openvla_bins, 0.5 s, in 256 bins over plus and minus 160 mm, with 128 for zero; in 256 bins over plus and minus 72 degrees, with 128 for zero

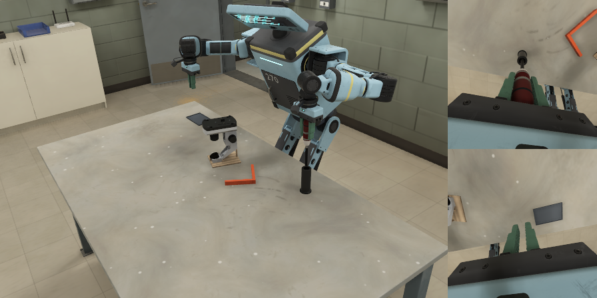R -164 -328 2136, 6 88 48, -55 -37 75, 14. L 317 -57 1567, 6 87 48, -54 -37 75, 31. Base. Camera 983, -6 -88 -48

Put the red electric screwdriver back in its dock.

128 128 128 128 128 128 31 132 166 150 128 128 128 49 128 128 128
